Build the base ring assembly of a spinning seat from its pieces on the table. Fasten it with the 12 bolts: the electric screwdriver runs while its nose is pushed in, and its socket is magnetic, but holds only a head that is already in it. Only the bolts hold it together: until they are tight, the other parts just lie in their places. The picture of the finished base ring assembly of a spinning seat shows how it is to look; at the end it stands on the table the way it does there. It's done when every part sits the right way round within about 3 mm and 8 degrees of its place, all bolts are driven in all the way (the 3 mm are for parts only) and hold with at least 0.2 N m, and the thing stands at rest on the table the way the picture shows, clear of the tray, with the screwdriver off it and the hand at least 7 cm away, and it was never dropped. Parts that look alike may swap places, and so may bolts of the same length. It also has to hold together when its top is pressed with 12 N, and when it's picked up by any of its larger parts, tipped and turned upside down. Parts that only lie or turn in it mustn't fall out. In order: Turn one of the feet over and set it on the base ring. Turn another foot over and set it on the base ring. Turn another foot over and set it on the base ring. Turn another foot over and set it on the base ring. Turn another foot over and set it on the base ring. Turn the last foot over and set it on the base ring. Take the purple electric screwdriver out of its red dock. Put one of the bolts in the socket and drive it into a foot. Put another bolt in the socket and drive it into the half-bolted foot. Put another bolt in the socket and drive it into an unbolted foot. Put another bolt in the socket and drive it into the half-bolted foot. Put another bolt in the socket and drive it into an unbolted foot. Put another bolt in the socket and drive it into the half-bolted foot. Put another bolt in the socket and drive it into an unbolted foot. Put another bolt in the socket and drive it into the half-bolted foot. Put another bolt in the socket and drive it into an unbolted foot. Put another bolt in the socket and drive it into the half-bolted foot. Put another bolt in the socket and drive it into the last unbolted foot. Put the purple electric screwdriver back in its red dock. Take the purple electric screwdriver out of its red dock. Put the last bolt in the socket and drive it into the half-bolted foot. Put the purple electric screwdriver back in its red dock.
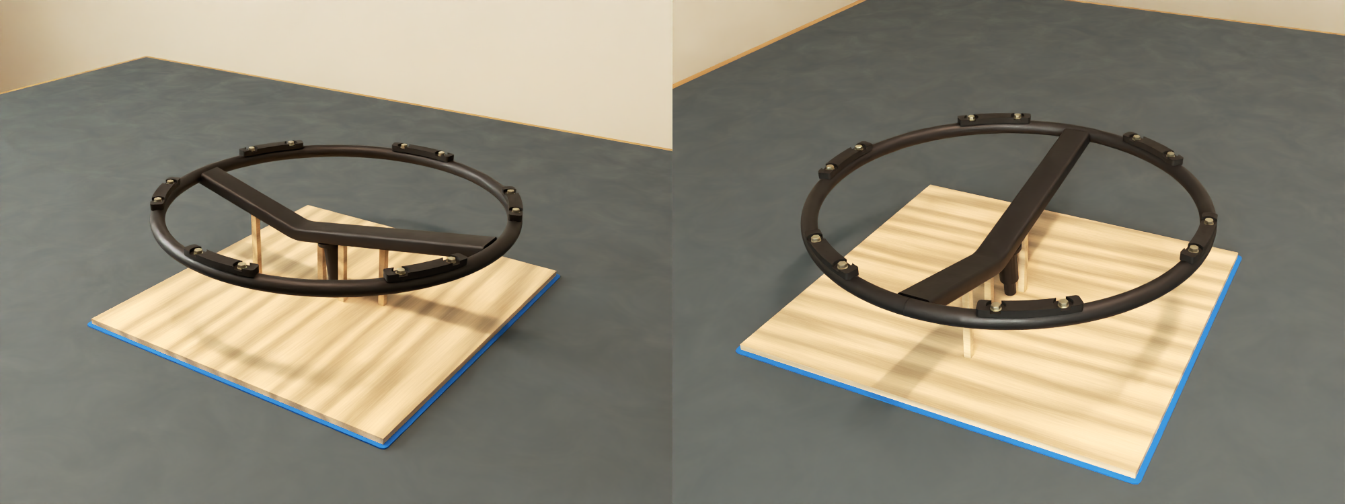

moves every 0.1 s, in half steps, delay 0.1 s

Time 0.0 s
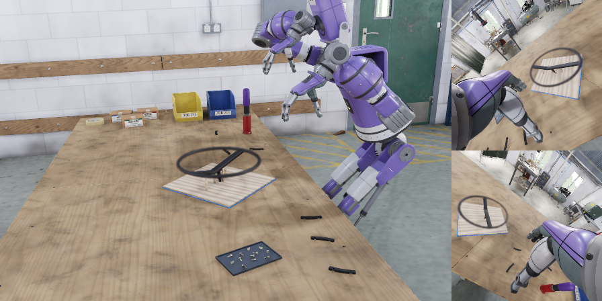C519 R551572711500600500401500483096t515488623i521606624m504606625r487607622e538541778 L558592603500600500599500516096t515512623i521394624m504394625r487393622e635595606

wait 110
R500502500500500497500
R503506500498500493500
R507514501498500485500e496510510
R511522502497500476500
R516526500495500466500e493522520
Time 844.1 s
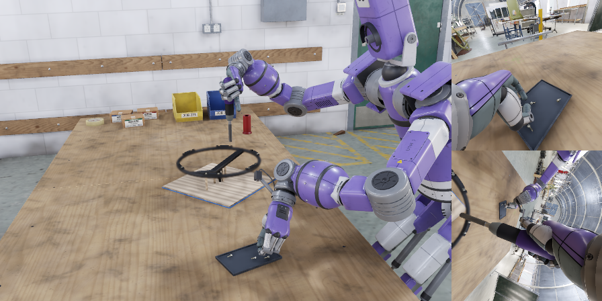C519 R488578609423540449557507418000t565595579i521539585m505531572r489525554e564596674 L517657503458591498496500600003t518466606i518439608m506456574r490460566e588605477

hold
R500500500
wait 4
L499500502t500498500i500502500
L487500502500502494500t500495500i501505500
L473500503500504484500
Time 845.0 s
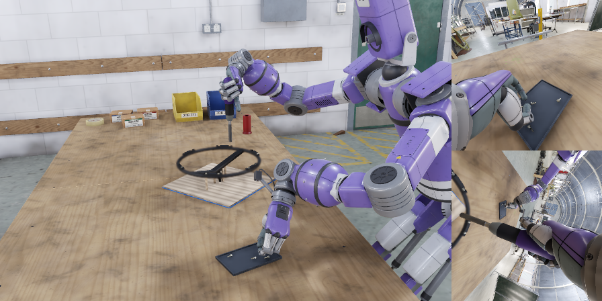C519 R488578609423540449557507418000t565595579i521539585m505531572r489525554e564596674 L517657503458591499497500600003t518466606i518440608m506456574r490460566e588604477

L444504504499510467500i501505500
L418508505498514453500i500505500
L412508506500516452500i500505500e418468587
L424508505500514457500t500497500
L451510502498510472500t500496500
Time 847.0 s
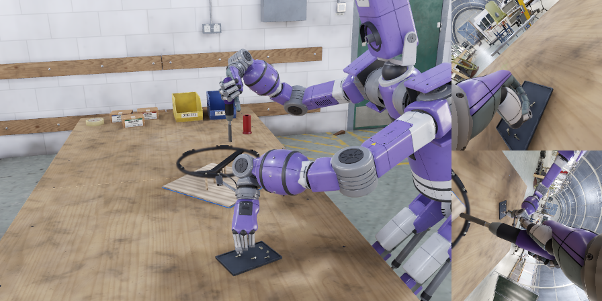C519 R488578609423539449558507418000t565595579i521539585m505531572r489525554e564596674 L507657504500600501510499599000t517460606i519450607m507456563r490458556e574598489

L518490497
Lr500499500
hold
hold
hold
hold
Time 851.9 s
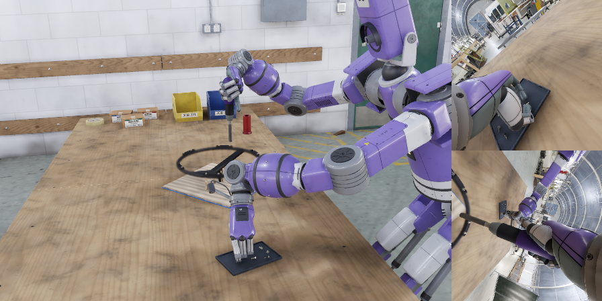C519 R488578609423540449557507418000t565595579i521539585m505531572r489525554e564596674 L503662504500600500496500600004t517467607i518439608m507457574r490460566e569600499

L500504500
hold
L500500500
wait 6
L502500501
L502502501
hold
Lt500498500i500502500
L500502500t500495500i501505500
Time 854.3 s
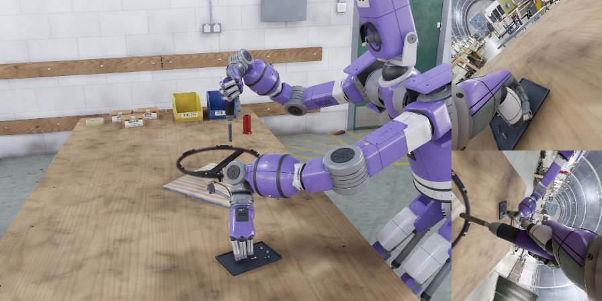C519 R488578609423540449557507418000t565595579i521539585m505531572r489525554e564596674 L503663504500600500496500600000t517460607i519447608m507457574r490460566e569600499

L500490503t500496498i501505498
L500486500t500495498i501505498m500500497r500499498
L500488500t500494498i501506497m500500498r500499498
L498486499t501493497m500500498r500499498
L498490499t501493496i501507495m500500498r500500498
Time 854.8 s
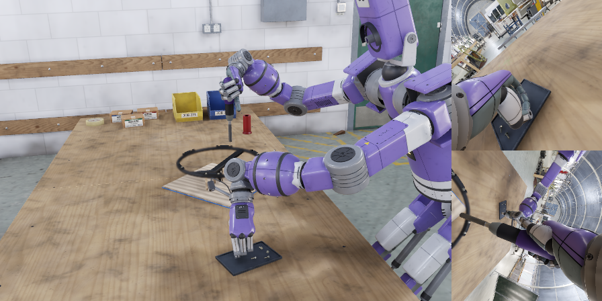C519 R488578609423540449557507418000t565595579i521539585m505531572r489525554e564596674 L503660504500600500497500600000t518461606i519448608m507456570r490459562e569599498

Lm500500498r500500498
Lt501492496i502508495m500500498
Lt501491495i502509494r500499498
Lm500499498
Lt501490494i502510493
Lm500499498r500500499
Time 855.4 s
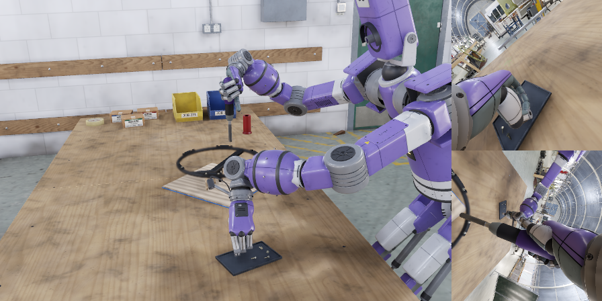C519 R488578609423540449557507418000t565595579i521539585m505531572r489525554e564596674 L503659504500600500497500600000t518461606i519448608m507456566r490458559e569599498

Lt501489493i502511492
Lr500500498
Lt502488493i502512492m500500499
Li502512491m500500498r500499499
Lr500499499
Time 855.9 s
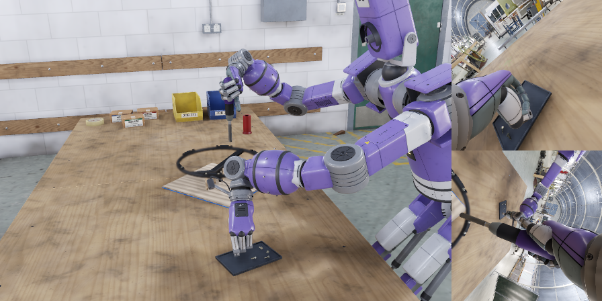C519 R488578609423540449557507418000t565595579i521539585m505531572r489525554e564596674 L503659504500600500497500600000t518461606i519448608m507455565r490458557e569599498

hold
hold
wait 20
L500496500
L500484500
L500472503503506497500
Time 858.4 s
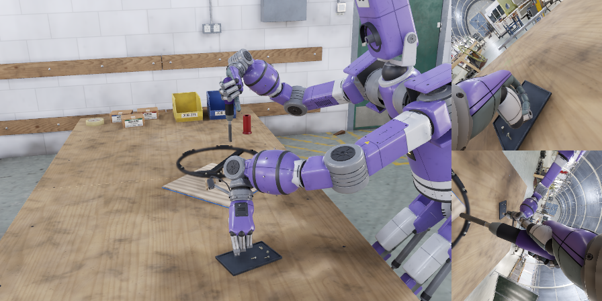C519 R488578609423540449557507418000t565595579i521539585m505531572r489525554e564596674 L503658504500600500496500600000t518460606i519448608m507455563r490457556e569598498

L499462510509524492500
L500458516516542488500
L497464519523554483500
R500498500 L496474520526560480500
L493478520526562480500e503476481
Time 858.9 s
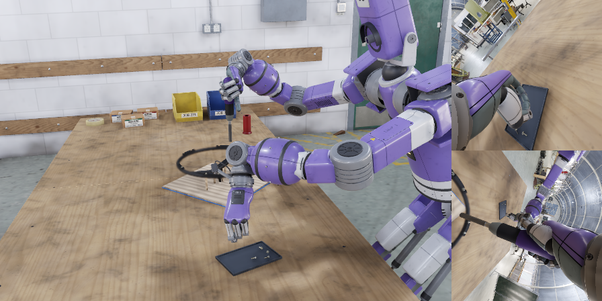C519 R488578609423539449557507418000t565595579i521539585m505531572r489525554e564596674 L503650507512599510526487596000t518460606i519448608m507455563r490457556e571594492

L490476523526562480500
L490476523526564480500
L492478525524564481500
L493482523524564484500
L493482526525564487500
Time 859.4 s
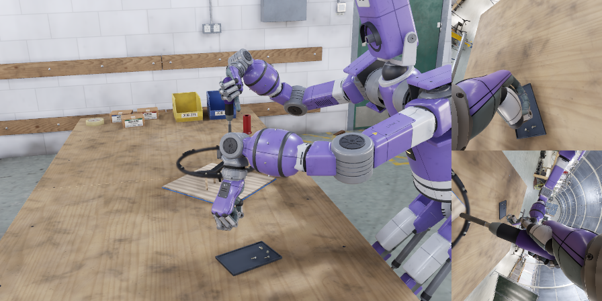C519 R488578609423540449557507418000t565595579i521539585m505531572r489525554e564596674 L502644514538591517568460562000t518460606i519448608m507455563r490457556e570589490

L493480526524566491500
L493478529524566494500
L496482529521566497500
L500484530521566503500e495492506
L500484530523568507500
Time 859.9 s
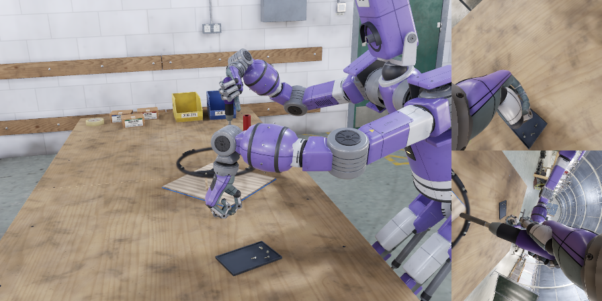C519 R488578609423540449557507418000t565595579i521539585m505531572r489525554e564596674 L501639522551586507586449500000t518460606i519448608m507455563r490457556e568587494

L502482525523566510500
L502484525523564513500
L502484525524564518500
L503484524524562521500
L504484522524560524500i503513490
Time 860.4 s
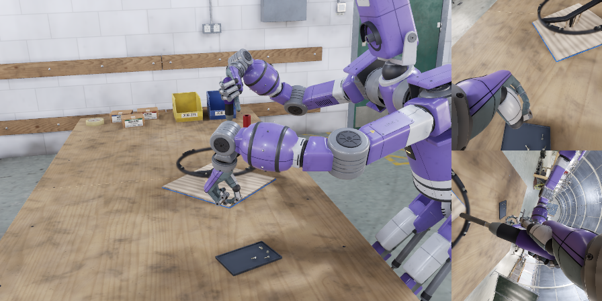C519 R488578609423540449557507418000t565595579i521539585m505531572r489525554e564596674 L501634528540591498574466443000t518460606i519448608m507455563r490457556e568589494

L503486521526558528500
L504488522526558531500
L506488524523556534500e510516485
R500498497 L506488524524556537500
R496498486501502496500 L506488521522552541500
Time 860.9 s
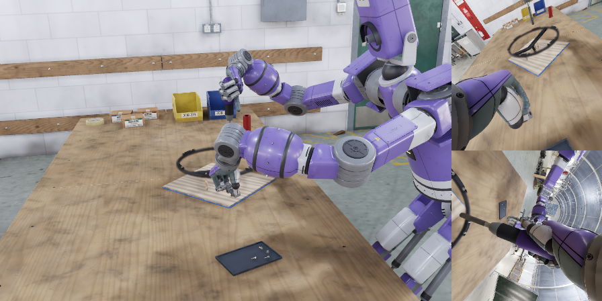C519 R488578609423540449557507418000t565595579i521539585m505531572r489525554e564596674 L500632533516599502544495411000t518461606i519448608m507455563r490457556e571592491

R491498471499504492500 L504490522523550544500t502488494
R482502444499506486500 L507492522522546548500
R475504425499510483500 L507494522522542551500
R469506408500512479500 L508496521521538555500
R464506405499512477500 L508496521521534555500
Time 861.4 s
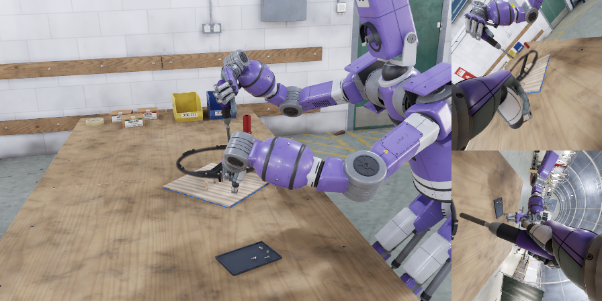C519 R483579594425548454552500415000t565595579i521539585m505531572r489525554e556595664 L501629541474593525495524403000t518460607i519448608m507455563r490457556e577602487

R465506403499512477500 L508496521522532557500
R467506404497512476500 L508498521524530561500
R469506408499512477500 L507502519524526561500e533546502
R467506404500512476500 L507504522522526562500
R465506400500512476500 L504504520522526560500
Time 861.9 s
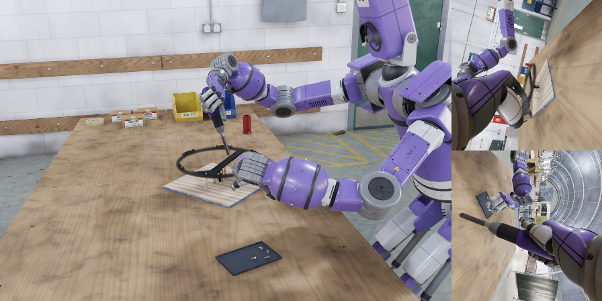C519 R474582570432562460542489410000t565595579i521539585m505531572r489525554e546589644 L501627547442563551456529415000t518460607i519448608m507455563r490457556e586614487

R467506402499512477500 L503504518520524553500
R472508411497512479500 L502504515517518541500
R481514430499510483500 L502502510510512528500
R496526456499506489500 L502500507
R509536481
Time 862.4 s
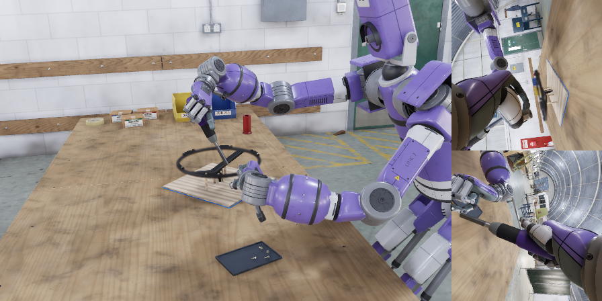C519 R468586550440572465532482407000t565595579i521539585m505531572r489525554e542583625 L502627551434536567436522426000t518460607i519448608m507455563r490457556e587620493

R512534495
R511522499e504520517
R507510498
R503502500
hold
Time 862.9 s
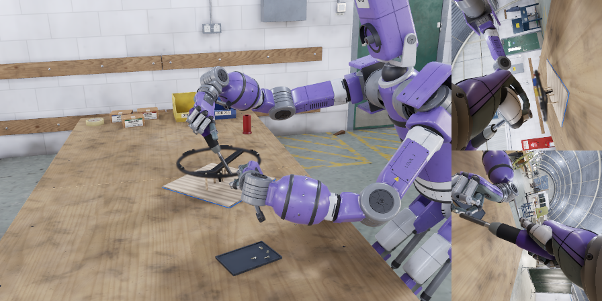C519 R470591549440572465532481407000t565595579i521539585m505531572r489525554e543587628 L502627551435536566437522426000t518460607i519448608m507455563r490457556e587621492

hold
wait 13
L496496502500500503500
L490490502502500504500
L489486504
L490488502
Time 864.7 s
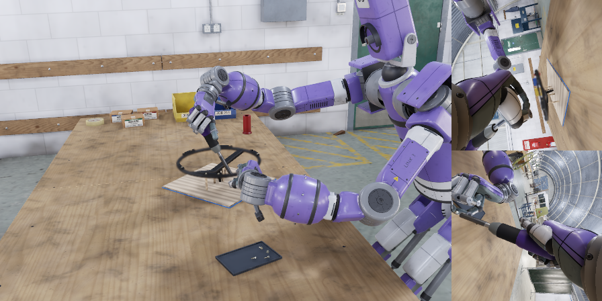C519 R470591549440572465532481407000t565595579i521539585m505531572r489525554e543587628 L500626552434534567436521426000t518460607i519448608m507455563r490457556e585620493

L495488503
L497490500
L500494500
hold
hold
